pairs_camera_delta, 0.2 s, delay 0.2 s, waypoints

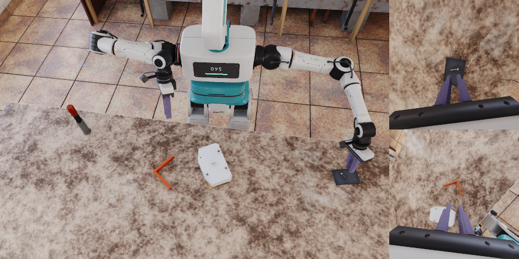R -118 -70 1346, 3 79 61, -27 -58 77, 21. L 726 180 1419, 12 69 72, -31 -66 68, 18. Base. Camera 2176, -7 -53 -84

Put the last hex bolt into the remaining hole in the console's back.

R: position x=+0 y=+0 z=+0 rotation rx=+0.6 ry=+0.1 rz=-0.3 | L: position x=-8 y=+0 z=+2 rotation rx=+2.4 ry=+12.3 rz=+12.3 | base forward=+0 left=+0 turn_left=+0.0
